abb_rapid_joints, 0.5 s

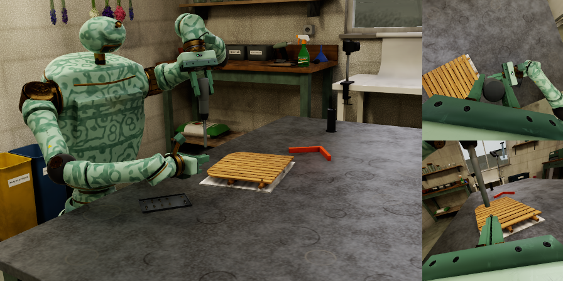R joints 70 16 -51 66 146 -72 121, 610 49 870, -8 99 -11, 100 8 0, 2. L joints 124 20 -74 83 126 -117 83, 614 56 1081, 40 -15 -91, -35 -94 0, 34. Torso joints 175. Base. Camera 1631 -921 1314, -69 68 -26, 71 71 -4
T_ROB_R: MoveAbsJ [69.6,16.0,-50.8,66.3,145.5,-71.6,121.0], vmax, fine, tool0;
T_ROB_R: g_MoveTo 1.6;
T_ROB_L: MoveAbsJ [124.5,19.8,-74.4,83.1,126.0,-117.1,82.7], vmax, fine, tool0;
T_ROB_L: g_MoveTo 34.0;
Set_torso [175.3];
Set_base [0.0,0.0,0.0];

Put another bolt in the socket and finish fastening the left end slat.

T_ROB_R: MoveAbsJ [70.8,17.0,-51.0,68.8,145.1,-70.5,123.4], vmax, fine, tool0;
T_ROB_R: g_MoveTo 0.1;
T_ROB_L: MoveAbsJ [124.6,19.8,-74.4,83.1,126.1,-117.2,82.7], vmax, fine, tool0;
T_ROB_L: g_MoveTo 24.0;
